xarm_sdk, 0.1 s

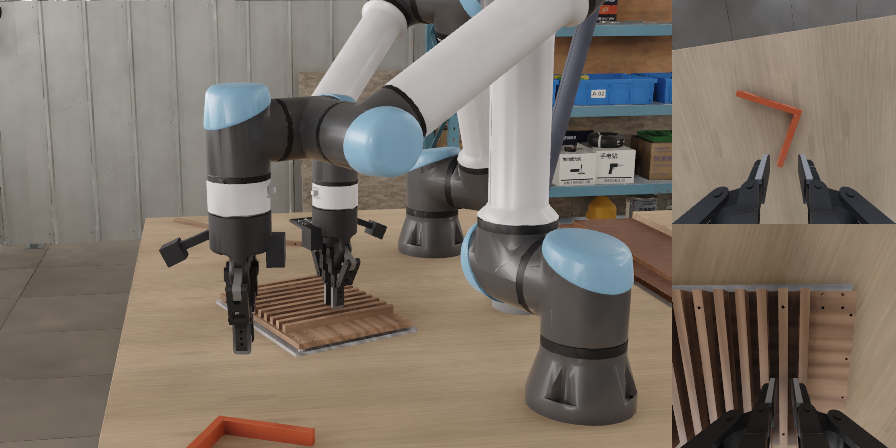R 352 67 67, 1 -2 -100, -37 93 -2, 16. L 522 469 151, 0 -1 -100, -14 -99 1, 31. Camera 569 1569 539, -14 -96 -23, -99 15 0
right.set_servo_cartesian([351.5, 67.1, 67.0, -178.7, 0.1, -158.5])
right.set_gripper_position(157)
left.set_servo_cartesian([522.4, 468.7, 150.9, 179.6, 0.1, -8.2])
left.set_gripper_position(305)

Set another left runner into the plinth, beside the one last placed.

right.set_servo_cartesian([352.5, 66.8, 79.0, -178.6, 0.1, -158.5])
left.set_servo_cartesian([522.2, 468.8, 151.0, 179.6, 0.1, -8.2])
